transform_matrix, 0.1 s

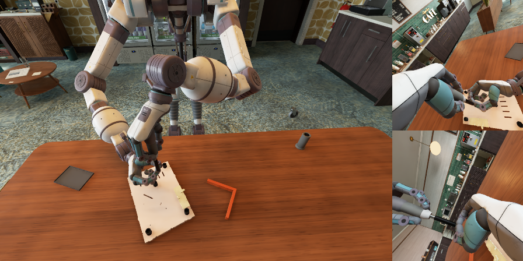R 736 -82 935, 26 94 21, 97 -25 -7, 0, tips 24 51 132, 28 66 135, 8 55 79. L 737 -86 1056, 1 11 -99, -77 64 6, 19, tips 23 -36 153, 35 -77 155, 10 -74 154. Base. Camera 1112 38 1487, -73 3 -68, 5 100 -2
right matrix: 0.012 0.966 0.257 0.736 -0.224 -0.248 0.943 -0.082 0.975 -0.069 0.213 0.935; gripper: 0.000; thumb: 0.024 0.051 0.132; index: 0.028 0.066 0.135; middle: 0.008 0.055 0.079
left matrix: -0.638 -0.770 0.012 0.737 -0.765 0.636 0.107 -0.086 -0.089 0.059 -0.994 1.056; gripper: 0.019; thumb: 0.023 -0.036 0.153; index: 0.035 -0.077 0.155; middle: 0.010 -0.074 0.154
base: 0.000 0.000 0.000

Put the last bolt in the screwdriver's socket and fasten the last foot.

right matrix: 0.013 0.966 0.258 0.736 -0.223 -0.249 0.943 -0.082 0.975 -0.070 0.212 0.935; thumb: 0.025 0.059 0.127; index: 0.029 0.062 0.132
left matrix: -0.502 -0.865 0.002 0.736 -0.860 0.500 0.106 -0.087 -0.093 0.051 -0.994 1.057; gripper: 0.004; thumb: 0.030 -0.069 0.141; index: 0.030 -0.052 0.144; middle: 0.009 -0.065 0.150
